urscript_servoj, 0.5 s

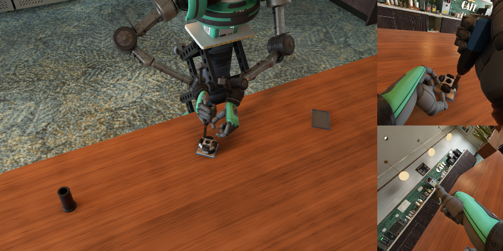R joints 13 70 -53 122 121 69 24, 484 -282 969, 91 41 4, 41 -91 9, 0, tips 65 95 80, 22 43 75, 5 42 75, -11 39 72, -29 50 76. L joints 40 -2 -73 76 3 -40 96, 431 -273 812, -5 -71 -71, -100 6 1, 12, tips 17 -28 106, 17 -67 108, 7 -44 74, -10 -40 66, -22 -39 60. Torso joints 280. Base. Camera 1253 -804 1810, -63 32 -70, 44 90 2
servoj([0.2229, 1.2267, -0.9327, 2.1308, 2.1110, 1.2102, 0.4237]) # right
rq_move(255) # right
set_thumb([0.065, 0.095, 0.080]) # right
set_index([0.022, 0.043, 0.075]) # right
set_middle([0.005, 0.042, 0.075]) # right
set_ring([-0.011, 0.039, 0.072]) # right
set_little([-0.029, 0.050, 0.076]) # right
servoj([0.6915, -0.0332, -1.2729, 1.3351, 0.0514, -0.7025, 1.6695]) # left
rq_move(222) # left
set_thumb([0.017, -0.028, 0.106]) # left
set_index([0.017, -0.067, 0.108]) # left
set_middle([0.007, -0.044, 0.074]) # left
set_ring([-0.010, -0.040, 0.066]) # left
set_little([-0.022, -0.039, 0.060]) # left
set_torso([0.280])
set_base([0.000, 0.000, 0.0000])

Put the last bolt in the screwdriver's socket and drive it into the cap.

servoj([0.2204, 1.2137, -0.9371, 2.1141, 2.0938, 1.2109, 0.4421]) # right
set_thumb([0.064, 0.096, 0.080]) # right
set_index([0.022, 0.043, 0.073]) # right
set_middle([0.005, 0.043, 0.071]) # right
set_ring([-0.012, 0.040, 0.070]) # right
set_little([-0.029, 0.051, 0.076]) # right
servoj([0.6927, -0.0343, -1.2730, 1.3327, 0.0532, -0.7018, 1.6686]) # left
rq_move(221) # left
set_ring([-0.010, -0.040, 0.065]) # left
set_little([-0.021, -0.039, 0.059]) # left
